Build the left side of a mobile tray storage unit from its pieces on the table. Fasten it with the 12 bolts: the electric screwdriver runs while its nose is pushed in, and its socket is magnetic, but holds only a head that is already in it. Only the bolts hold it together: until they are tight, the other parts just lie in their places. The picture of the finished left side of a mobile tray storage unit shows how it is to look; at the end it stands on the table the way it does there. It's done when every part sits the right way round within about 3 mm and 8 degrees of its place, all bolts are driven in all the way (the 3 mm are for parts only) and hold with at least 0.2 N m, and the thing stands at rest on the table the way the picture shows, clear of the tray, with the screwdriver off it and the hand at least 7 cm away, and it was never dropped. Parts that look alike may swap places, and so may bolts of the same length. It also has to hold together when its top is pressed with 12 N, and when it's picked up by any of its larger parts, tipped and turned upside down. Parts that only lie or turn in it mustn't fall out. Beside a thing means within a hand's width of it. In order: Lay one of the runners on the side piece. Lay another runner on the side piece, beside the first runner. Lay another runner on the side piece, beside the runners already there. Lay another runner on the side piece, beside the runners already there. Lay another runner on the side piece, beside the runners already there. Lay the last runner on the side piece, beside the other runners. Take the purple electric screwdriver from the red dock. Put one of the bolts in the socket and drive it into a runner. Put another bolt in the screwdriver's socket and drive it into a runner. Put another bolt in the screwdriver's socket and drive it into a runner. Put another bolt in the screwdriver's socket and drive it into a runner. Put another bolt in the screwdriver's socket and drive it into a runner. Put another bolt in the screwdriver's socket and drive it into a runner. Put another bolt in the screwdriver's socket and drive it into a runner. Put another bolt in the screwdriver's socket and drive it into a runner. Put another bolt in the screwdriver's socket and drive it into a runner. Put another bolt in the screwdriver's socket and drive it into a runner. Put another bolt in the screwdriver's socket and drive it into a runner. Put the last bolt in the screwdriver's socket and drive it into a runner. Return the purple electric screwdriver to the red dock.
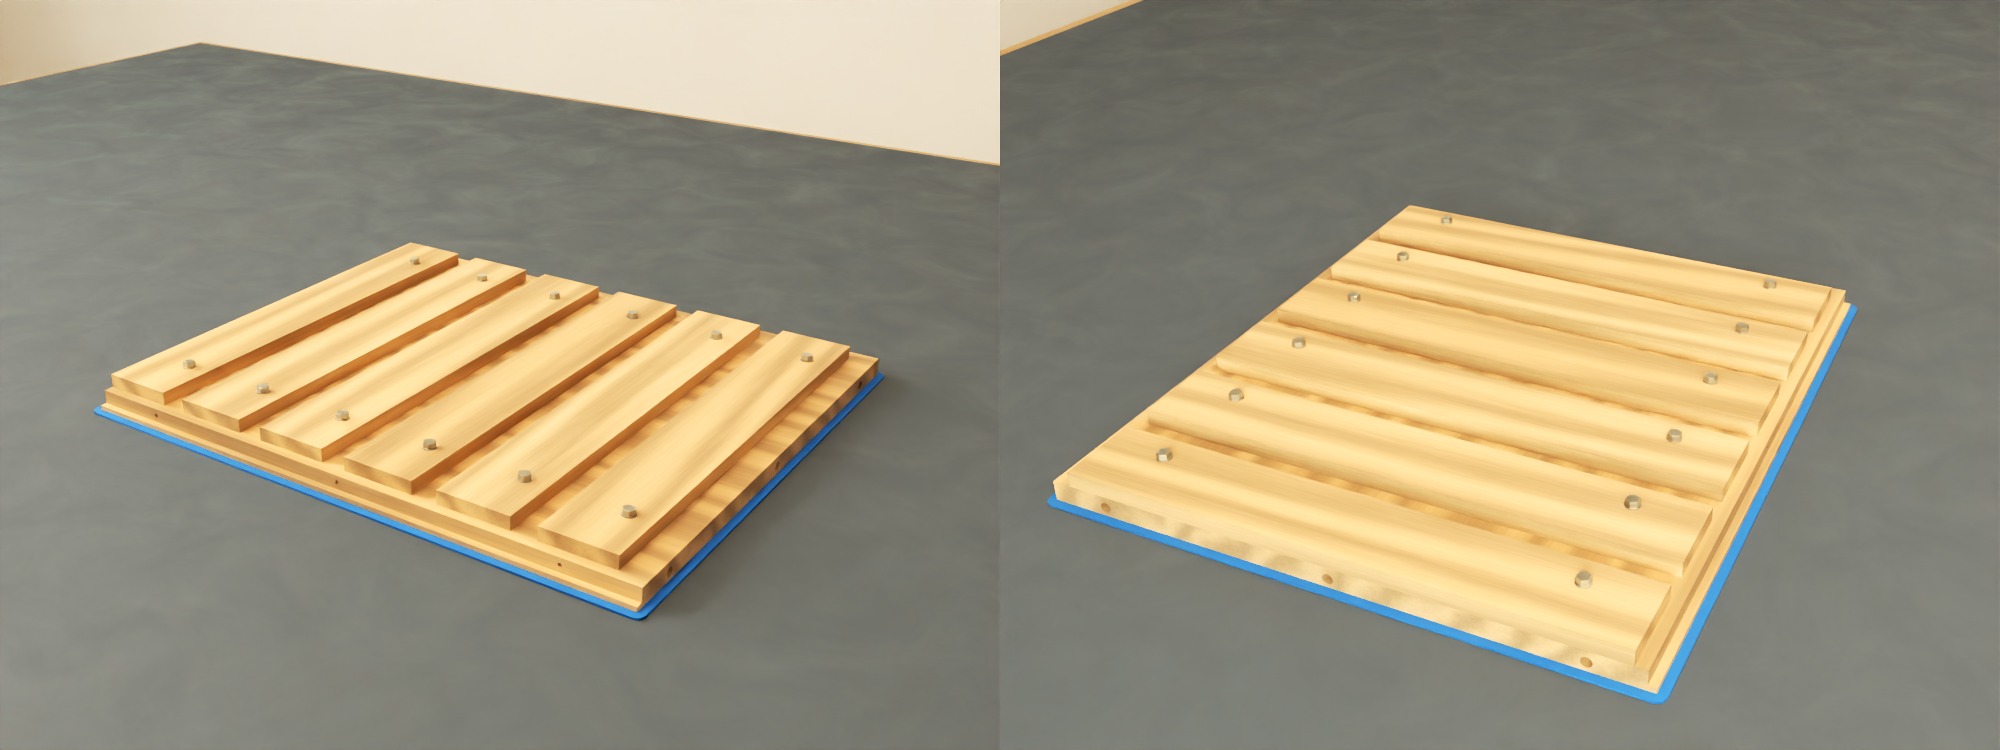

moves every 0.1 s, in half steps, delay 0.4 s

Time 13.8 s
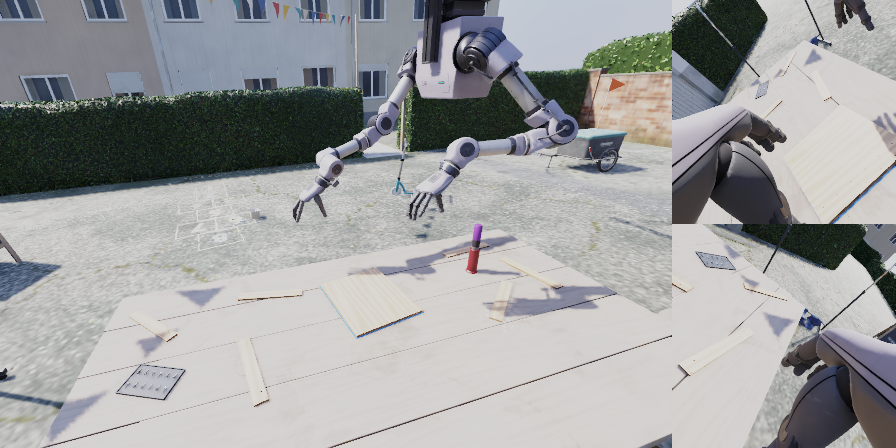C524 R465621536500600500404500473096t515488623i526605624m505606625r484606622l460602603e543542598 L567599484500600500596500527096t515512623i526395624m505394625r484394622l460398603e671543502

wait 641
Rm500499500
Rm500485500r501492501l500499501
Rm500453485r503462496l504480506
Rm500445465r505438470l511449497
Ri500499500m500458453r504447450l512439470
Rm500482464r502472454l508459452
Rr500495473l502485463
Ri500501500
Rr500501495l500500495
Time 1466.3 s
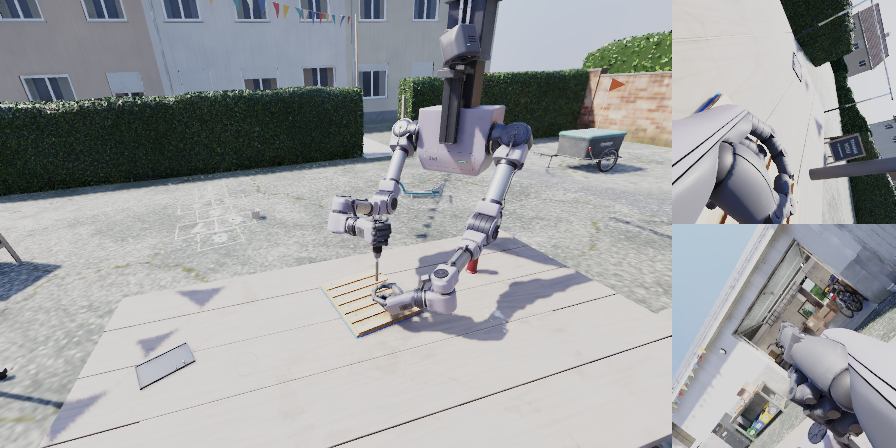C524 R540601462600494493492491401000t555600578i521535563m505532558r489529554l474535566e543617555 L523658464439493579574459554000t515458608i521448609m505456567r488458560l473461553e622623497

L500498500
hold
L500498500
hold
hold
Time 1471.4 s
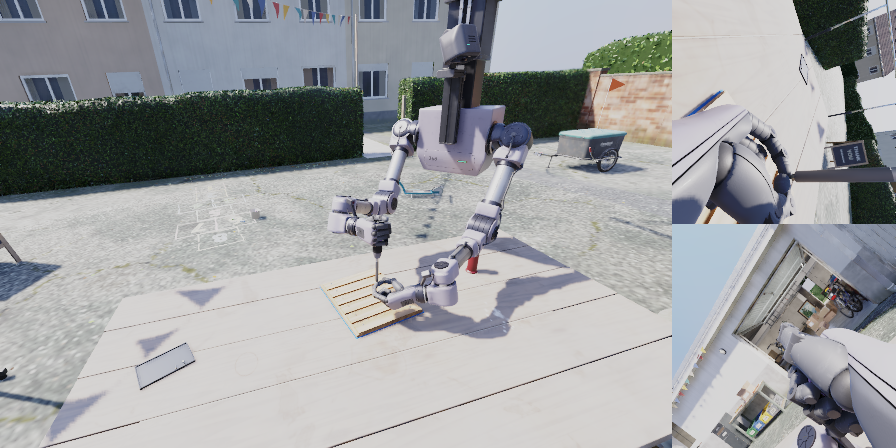C524 R540601462600494493492491401000t555600578i521535563m505532558r489529554l474535566e543617555 L523655464435490575569452554000t515459608i521448609m505456567r488458560l473461553e624626501

hold
hold
hold
hold
hold
hold
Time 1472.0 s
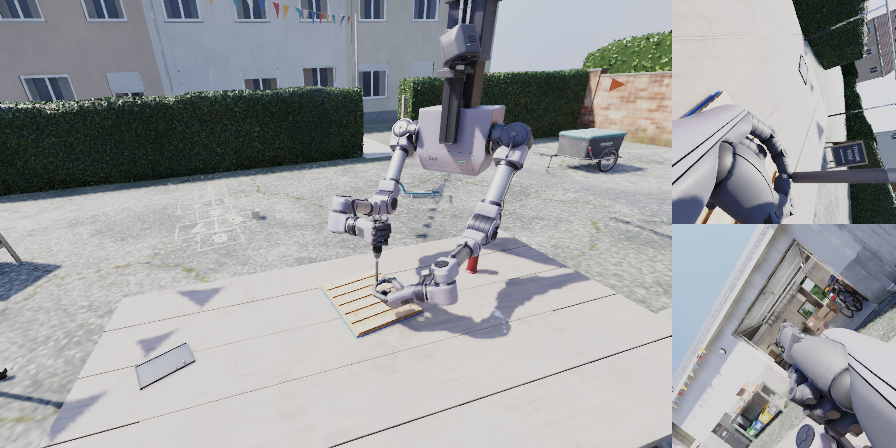C524 R540601462600494493492491401000t555600578i521535563m505532558r489529554l474535566e543617555 L523654464435490575569452554000t515459608i521448610m505456567r488458560l473461553e624626502

hold
hold
hold
hold
hold
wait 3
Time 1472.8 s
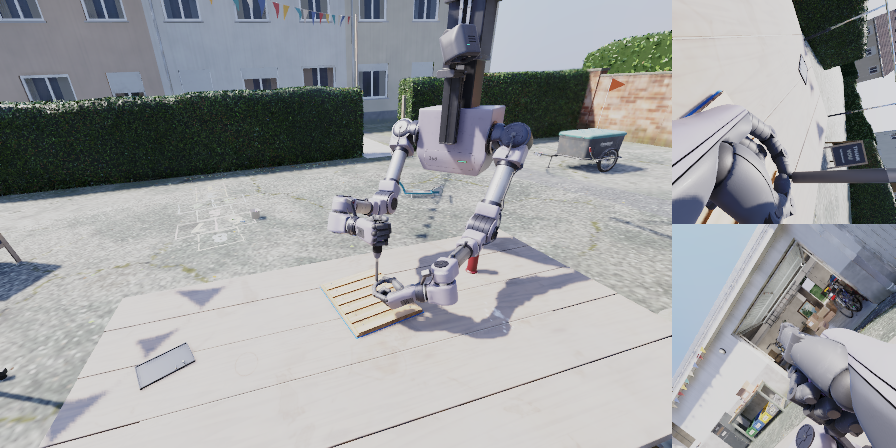C524 R540601462600495493492491401000t555600578i521535563m505532558r489529554l474535566e543617555 L523654464435490575569452554000t515459608i521448610m505456567r488458560l473461553e624626502

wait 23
L500498500
Li500503498
L500500500t501499499i500501499
Lt500501500i500499500
hold
Lt500501500i500499500
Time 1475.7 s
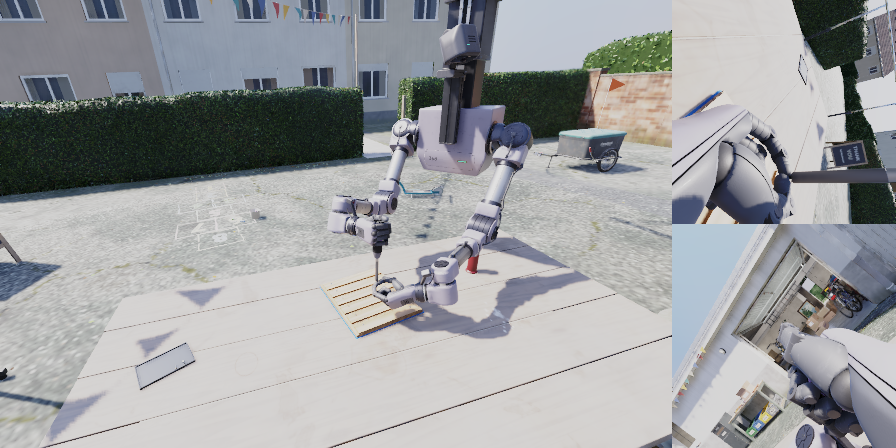C524 R540601462600494493492491401000t555600578i521535563m505532558r489529554l474535566e543617555 L523654464435490575569452554000t515459608i521448609m505456567r488458560l473461553e624626502

Lt500502500i500499500
Lt500503500i500497500
Lt500506500i500494500m500500502r500501502l500501502
Lm500500504r500501504l500501504
Li500496500m500500505r500501505l500501504
Lt500502500m500500505l500501503
Lr500500503l500501502
hold
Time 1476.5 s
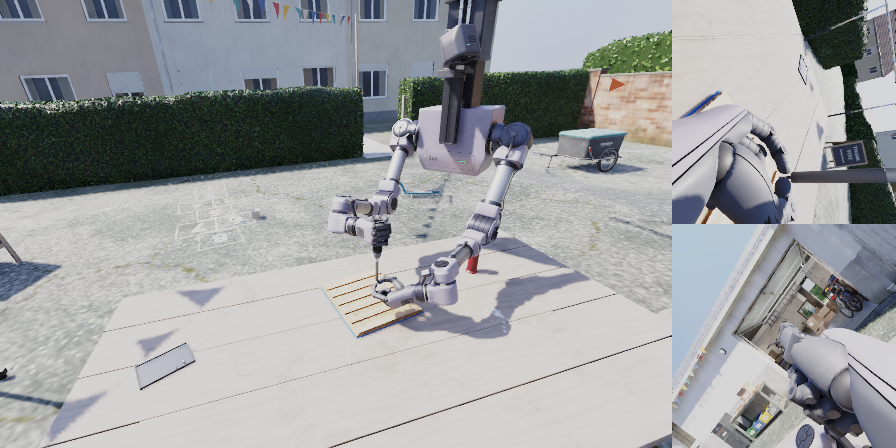C524 R540601462600494493492491401000t555600578i521535563m505532558r489529554l474535566e543617555 L523654464435490575569452554000t515465608i522442609m505457569r489459561l473462555e624626502

L502500499l500500501
L507502498
L513504497
L519504497498502500500
R502502509 L527508500492504500500
R503506521500502502500 L532510504484506500500
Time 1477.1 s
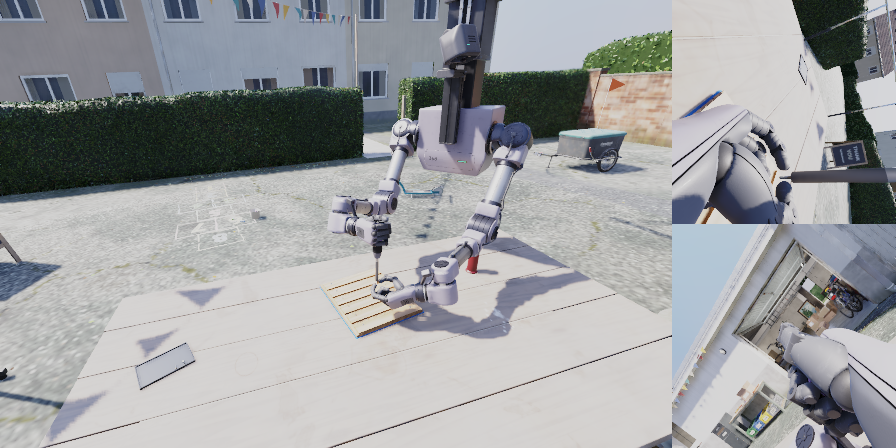C524 R540601462600494493492491401000t555600578i521535563m505532558r489529554l474535566e543617555 L524654464435490575569452554003t515467608i522440609m505457574r489459566l473463559e624627502

R506516543500504500500 L534514512473508502500
R510522560500506500500 L533518518465510502500
R513530581500508500500 L533520527456514502500
R515534592500510502500 L531522532452516501500
R515538598500510500500 L533524535449516500500
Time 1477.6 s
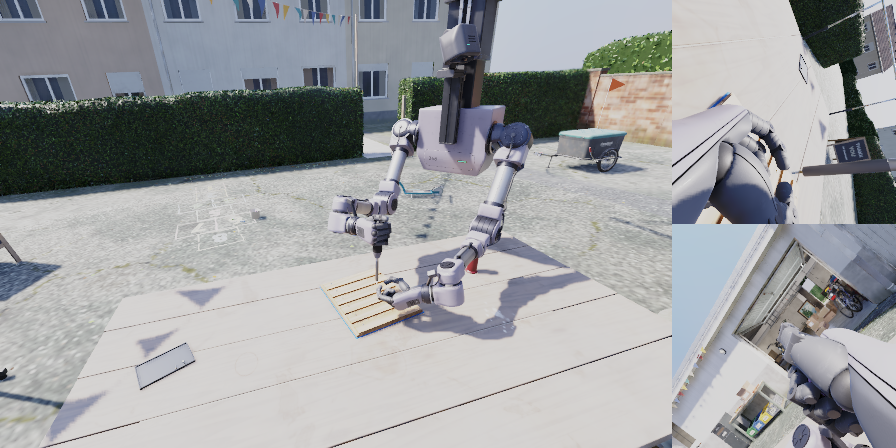C524 R541602466599494491491491401000t555600578i521535563m505532558r489529554l474535566e545620559 L531656464438498578572459556003t515467608i522440609m505457574r489459566l473463559e629629503

R517538599498508500500 L533524535446516501500
R516538595498508500500 L535526535446518501500
R515538592500508500500 L535526533446518501500
R511536575500506500500 L533524535448516502500
R507536555500504500500 L531522534448516502500
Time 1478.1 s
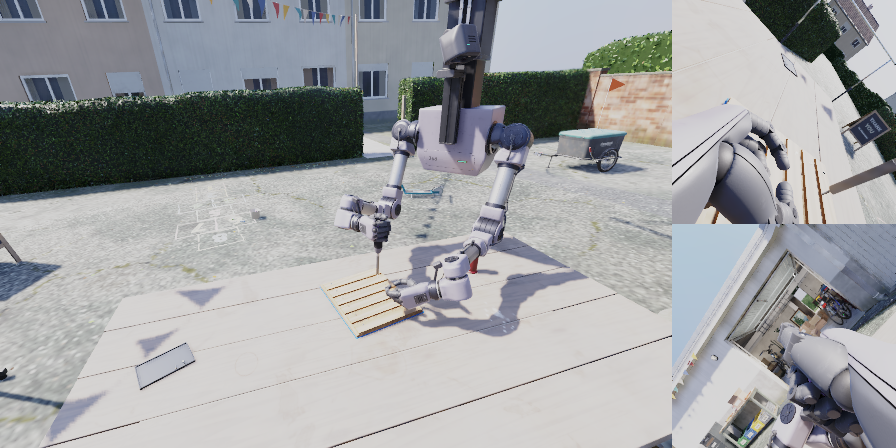C524 R545611489598494482482491402000t555600578i521535563m505532558r489529554l474535566e553634583 L540664472448533579580485559003t515467608i522440609m505457574r489459566l473463559e635634511

R503532532 L527520531455514499500
R501530515 L524518527461512501500
R499522504 L518514521471510501500
R500514500 L513512515480508499500
R498506500 L506506508490504500500
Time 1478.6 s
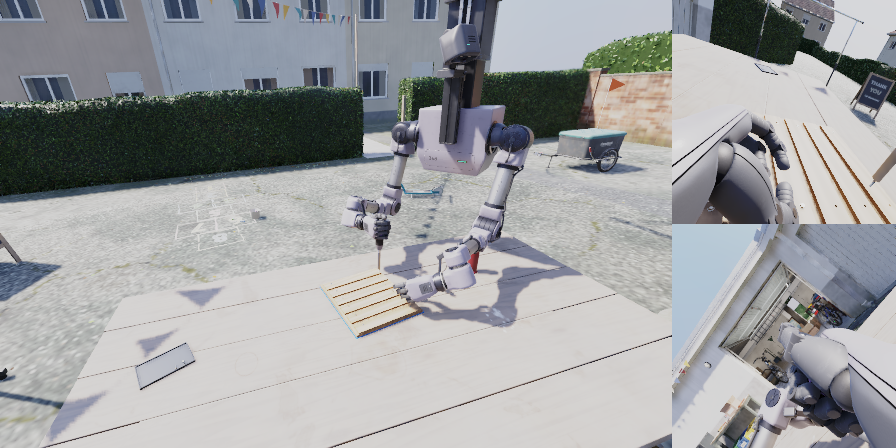C524 R548620506597494477476491403000t555600578i521535563m505532558r489529554l474535566e557638605 L548670479457563564587510549003t515467608i522440609m505457574r489459566l473463559e639637525

R498502500
hold
L500500500
hold
hold
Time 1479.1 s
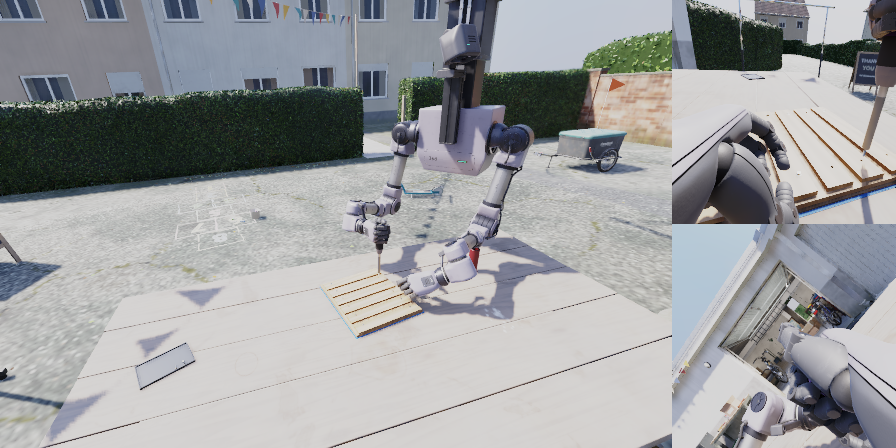C524 R548624507597494477477491403000t555600578i521535563m505532558r489529554l474535566e557638606 L552674483460575553590519540003t515467608i522440609m505457574r489459566l473463559e640637531

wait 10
R500502500
R500508500
R500512500
R500508500
R500504500t499500500
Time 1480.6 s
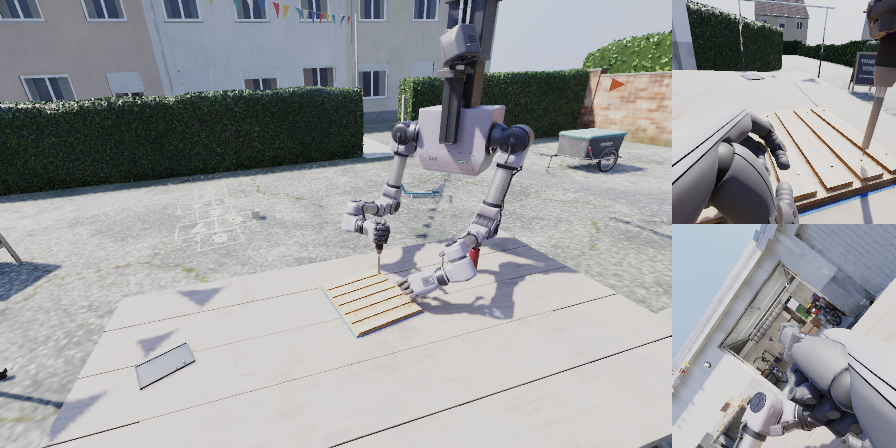C524 R548625507597494477477491403000t555600578i521535563m505532558r489529554l474535566e557638606 L552674483460575553590519540003t515467608i522440609m505457574r489459566l473463559e640637531

R500502500
R498504500
R498504500
R500502500
hold
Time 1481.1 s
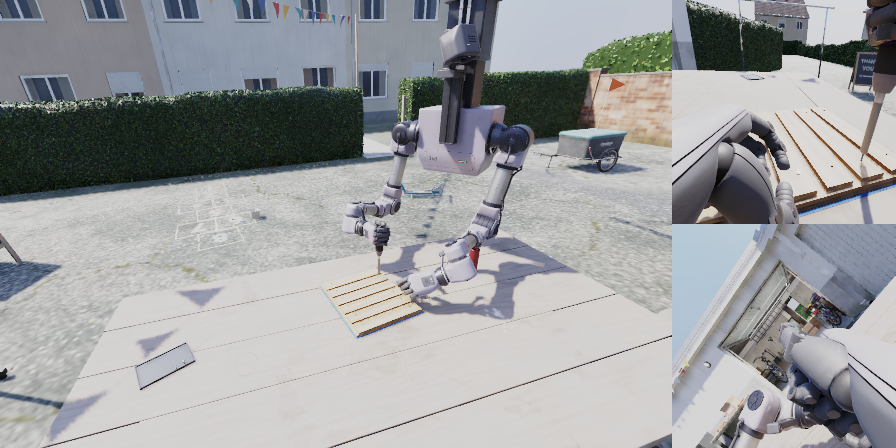C524 R548626507597494477477491403000t555600578i521535563m505532558r489529554l474535566e557638606 L552674483460575553590519540003t515467608i522440609m505457574r489459566l473463559e640637531

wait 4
R500502500
R500506500
R500508500
R500508500
R498510500
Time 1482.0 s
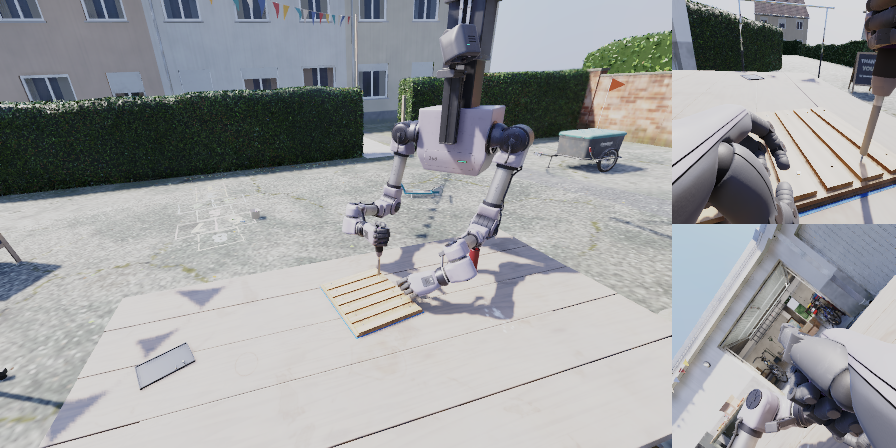C524 R548628507597494477477491403000t554600578i521535563m505532558r489529554l474535566e557638606 L552674483460575553590519540003t515467608i522440609m505457574r489459566l473463559e640637531

R498510500
R500510500
hold
R500508502
hold
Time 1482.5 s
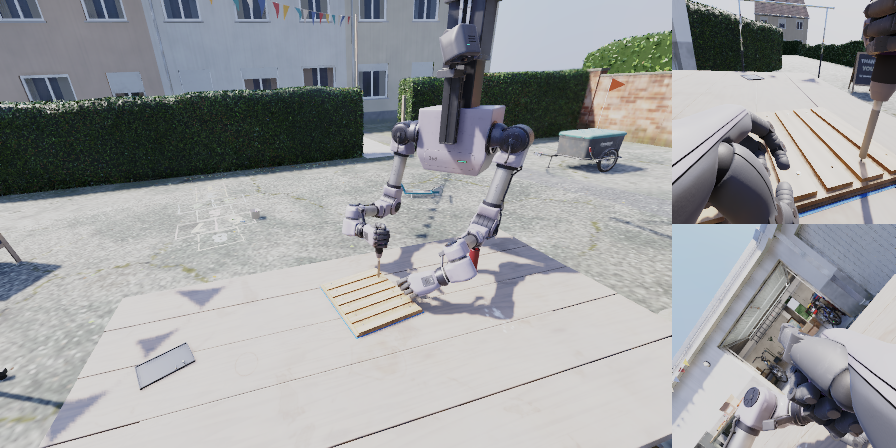C524 R548629507597494477477491403000t554600578i521535563m505532558r489529554l474535566e557638606 L552674483460575553590519540003t515467608i522440609m505457574r489459566l473463559e640637531

hold
hold
hold
R500508502
hold
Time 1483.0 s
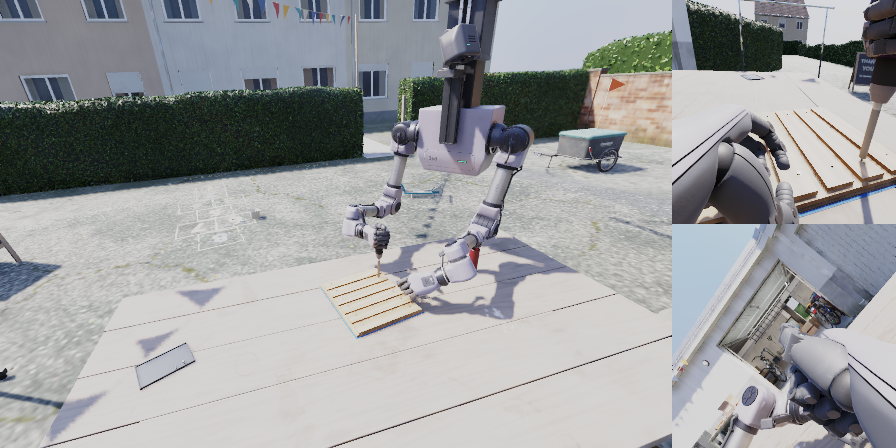C524 R548630507597495477477491403000t554600578i521535563m505532558r489529554l474535566e557638606 L552674483460575553590519540003t515467608i522440609m505457574r489459566l473463559e640637531

hold
hold
R498508500
hold
hold
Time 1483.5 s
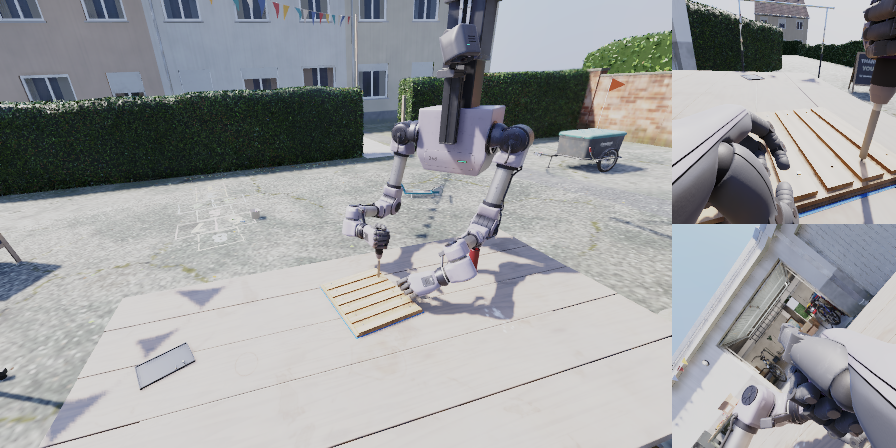C524 R548630507597495477477491403000t554600578i521535563m505532558r489529554l474535566e557638606 L552674483460575553590519540003t515467608i522440609m505457574r489459566l473463559e640637531

R500506502
hold
hold
R498508501
hold
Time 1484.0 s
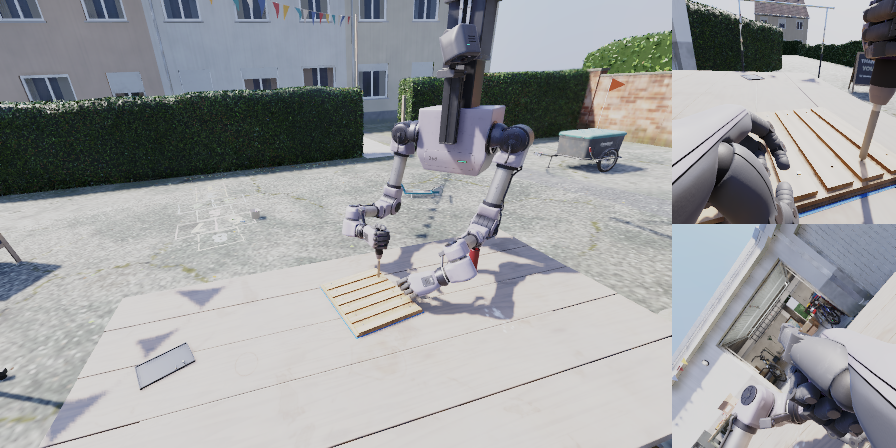C524 R548630507597495477477491403000t554600578i521535563m505532558r489529554l474535566e557638605 L552674483460575553590519540003t515467608i522440609m505457574r489459566l473463559e640637531

hold
hold
R500508502
hold
hold
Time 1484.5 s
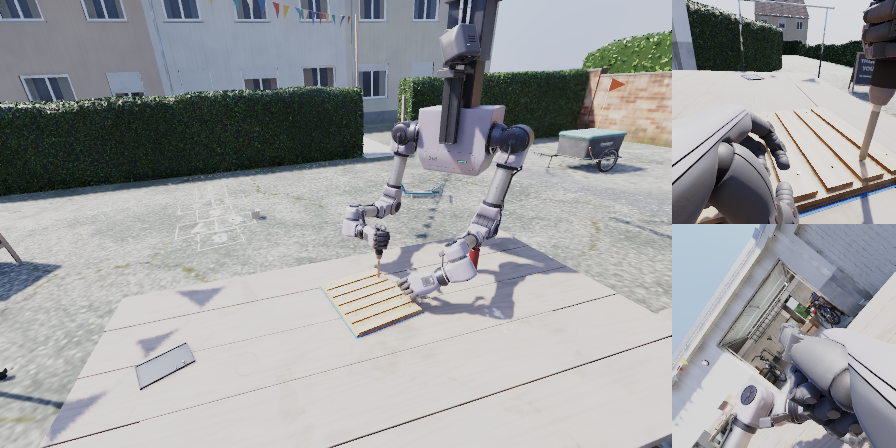C524 R548630507597495477477491403000t554600578i521535563m505532558r489529554l474535566e557638605 L552674483460575553590519540003t515467608i522440609m505457574r489459566l473463559e640637531

hold
hold
hold
hold
R500508500
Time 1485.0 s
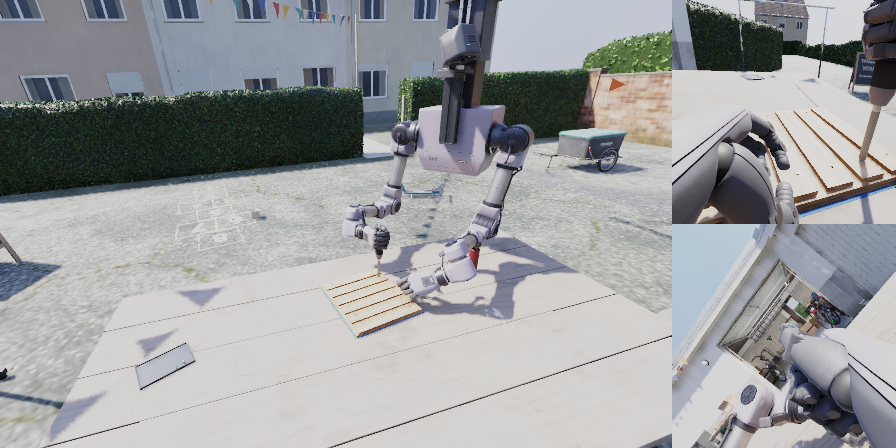C524 R548631507597495477477491403000t554600578i521535563m505532558r489529554l474535566e557638606 L552674483460575553590519540003t515467608i522440609m505457574r489459566l473463559e640637531

hold
hold
hold
R498508501
hold
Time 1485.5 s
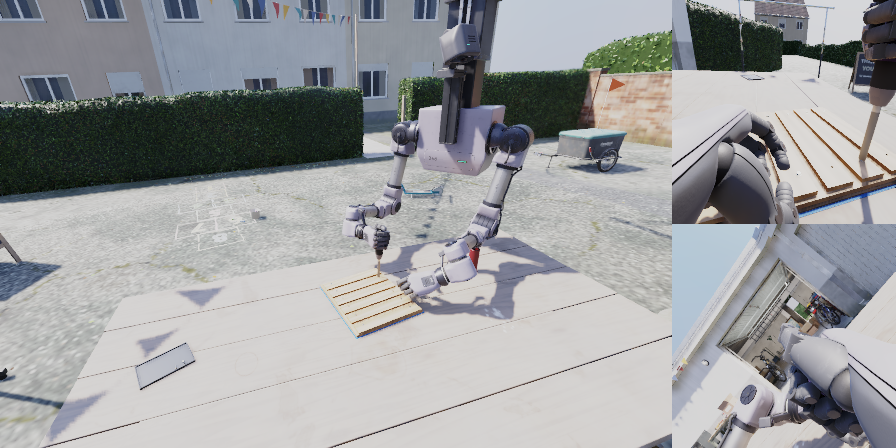C524 R548631507597495477477491403000t554600578i521535563m505532558r489529554l474535566e558638605 L552674483460575553590519540003t515467608i522440609m505457574r489459566l473463559e640637531

hold
hold
hold
hold
hold
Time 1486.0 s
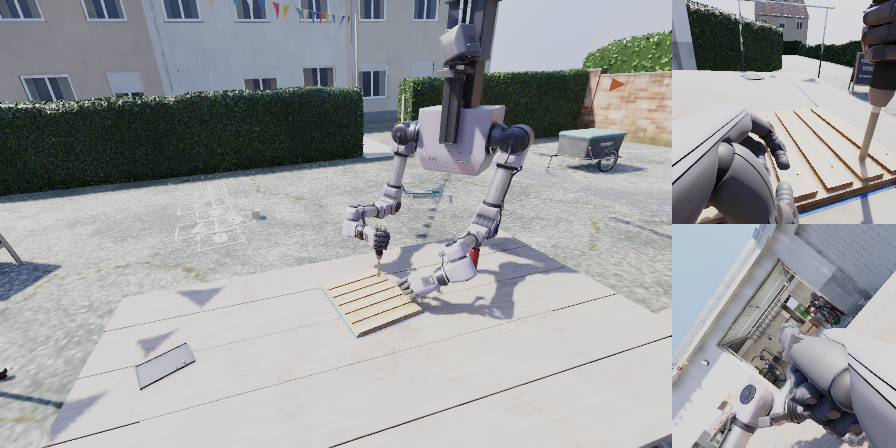C524 R548631507597495477477491403000t554600578i521535563m505532558r489529554l474535566e557638605 L552674483460575553590519540003t515467608i522440609m505457574r489459566l473463559e640637531

hold
R500508502
hold
hold
hold
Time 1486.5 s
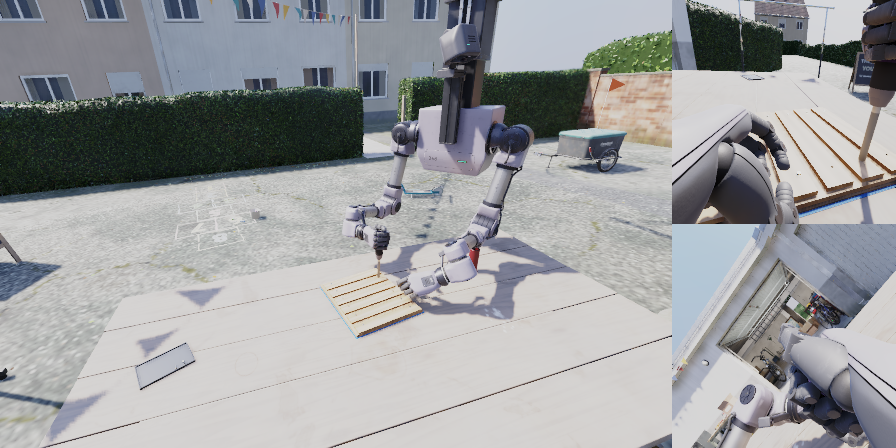C524 R548631507597495477477491403000t554600578i521535563m505532558r489529554l474535566e557638605 L552674483460575553590519540003t515467608i522440609m505457574r489459566l473463559e640637531

hold
R498508501
hold
hold
hold
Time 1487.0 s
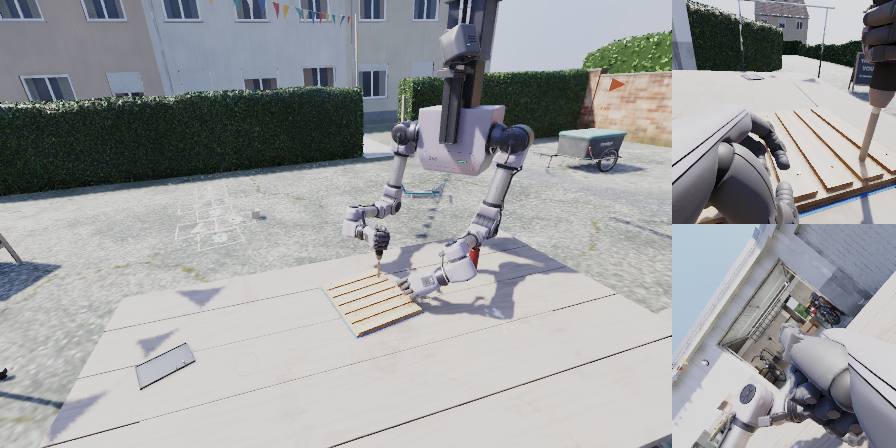C524 R548631507597495477477491403000t554600578i521535563m505532558r489529554l474535566e558638605 L552674483460575553590519540003t515467608i522440609m505457574r489459566l473463559e640637531

hold
R500508502
hold
Rt501500500r500502497l500501497
hold
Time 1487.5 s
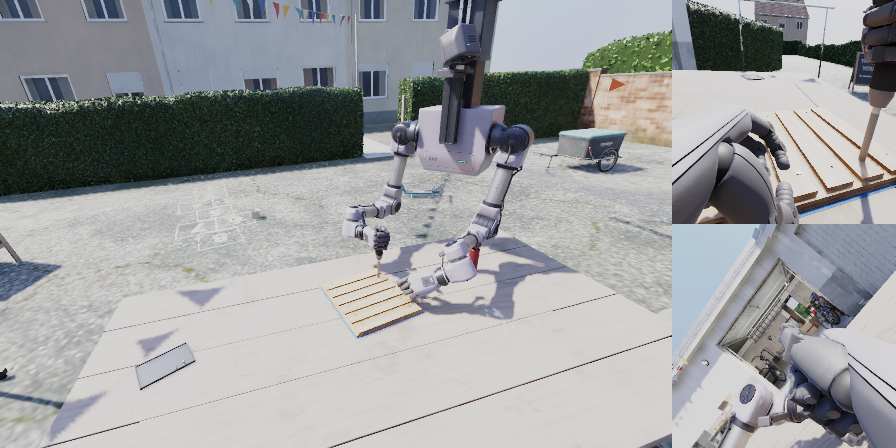C524 R548631507597495478477491403000t554600578i521534562m505531558r489529553l474535565e557638605 L552674483460575553590519540003t515467608i522440609m505457574r489459566l473463559e640637531

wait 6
R500504500
R500500500
R498496501
R498492501
R500488502
